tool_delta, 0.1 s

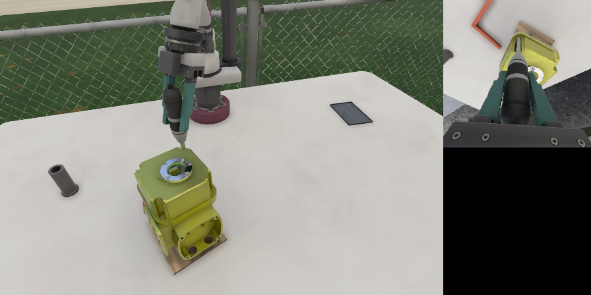R -104 287 417, -20 95 -26, 83 3 -56, 35. Camera 561, -2 65 76, 100 4 0

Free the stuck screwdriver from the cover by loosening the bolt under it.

R499500500502498499491
